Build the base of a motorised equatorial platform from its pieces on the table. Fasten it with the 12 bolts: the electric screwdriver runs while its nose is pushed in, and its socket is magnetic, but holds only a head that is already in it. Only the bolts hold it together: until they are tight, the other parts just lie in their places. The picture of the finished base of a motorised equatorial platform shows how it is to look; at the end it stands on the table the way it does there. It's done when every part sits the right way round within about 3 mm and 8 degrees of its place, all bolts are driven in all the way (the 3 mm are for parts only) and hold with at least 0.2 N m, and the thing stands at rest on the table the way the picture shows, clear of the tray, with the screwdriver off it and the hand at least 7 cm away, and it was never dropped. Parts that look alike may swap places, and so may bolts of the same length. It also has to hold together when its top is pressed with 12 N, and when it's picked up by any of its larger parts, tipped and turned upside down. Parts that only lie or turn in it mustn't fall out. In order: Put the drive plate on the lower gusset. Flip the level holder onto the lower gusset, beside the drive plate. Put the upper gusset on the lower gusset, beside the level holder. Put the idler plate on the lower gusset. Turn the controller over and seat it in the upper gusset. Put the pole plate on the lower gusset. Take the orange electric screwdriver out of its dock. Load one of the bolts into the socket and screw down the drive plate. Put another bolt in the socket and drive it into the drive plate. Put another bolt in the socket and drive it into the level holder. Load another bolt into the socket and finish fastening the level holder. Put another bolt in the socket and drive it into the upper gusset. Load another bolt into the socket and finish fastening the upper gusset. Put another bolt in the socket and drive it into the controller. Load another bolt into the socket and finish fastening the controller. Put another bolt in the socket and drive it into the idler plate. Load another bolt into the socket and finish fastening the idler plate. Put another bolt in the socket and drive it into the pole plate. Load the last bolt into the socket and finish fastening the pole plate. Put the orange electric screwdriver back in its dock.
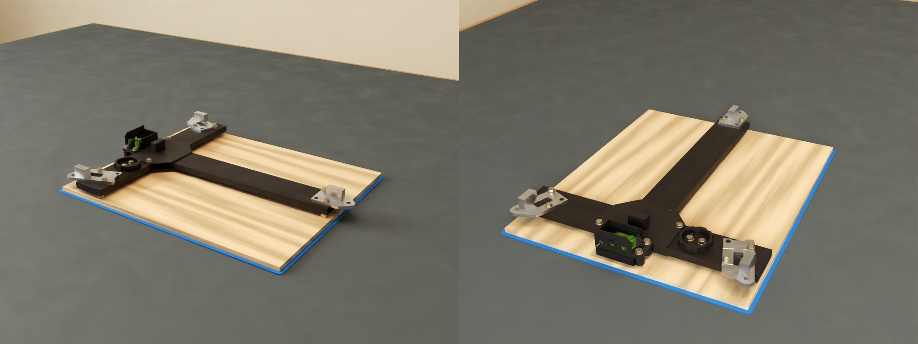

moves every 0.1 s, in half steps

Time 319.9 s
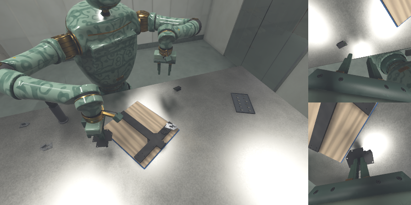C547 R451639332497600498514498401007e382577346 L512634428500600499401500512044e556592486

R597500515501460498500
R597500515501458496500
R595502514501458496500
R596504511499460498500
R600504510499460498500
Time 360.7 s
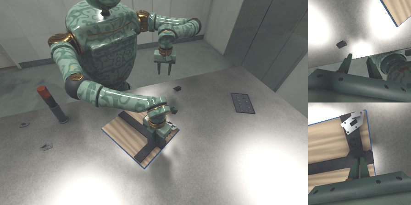C547 R503656339500600500577500436007e433594355 L512634429500600499401500512044e556592486

hold
R497504495
hold
hold
hold
hold
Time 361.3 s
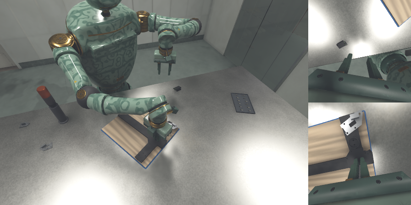C547 R503656340501600502577501436007e435611359 L512634429500600499401500512044e556592486

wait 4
R495506495498500501514
R495504495498500501509
hold
R497502497498502501500
hold
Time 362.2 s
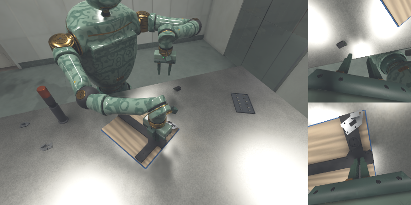C547 R503656339501600502577500436012e435612359 L512634429500600499401500512044e556592486

hold
hold
hold
hold
hold
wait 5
